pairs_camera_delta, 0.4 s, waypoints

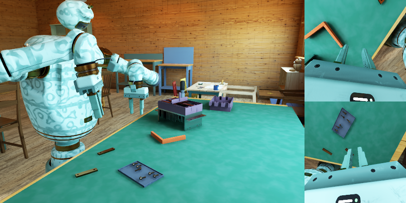R -166 36 690, 19 95 24, 2 24 -97, 17. L -77 49 1101, 1 97 24, -95 -6 29, 40. Base. Camera 445, -1 -97 -23

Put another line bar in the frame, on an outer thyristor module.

R: position x=+0 y=+0 z=+0 | L: position x=-101 y=+77 z=-103 rotation rx=-0.4 ry=+23.1 rz=+5.7 | base forward=+0 left=+0 turn_left=+0.0
